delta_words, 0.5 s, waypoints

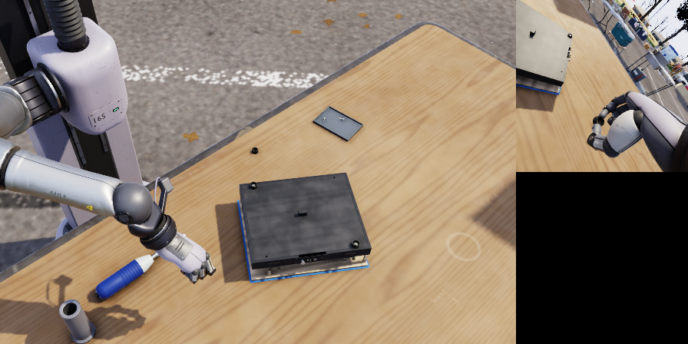R -108 880 501, -1 100 10, 88 5 -48, 6, tips 15 25 90, 15 51 91, 6 36 59, -9 34 52. Base. Camera 1788, 1 77 64, 100 -1 0

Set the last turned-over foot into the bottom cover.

R right 110 down 15 away 55 tipaway 0 close 3t500501500i500498499m500500500r500500500 B500500500
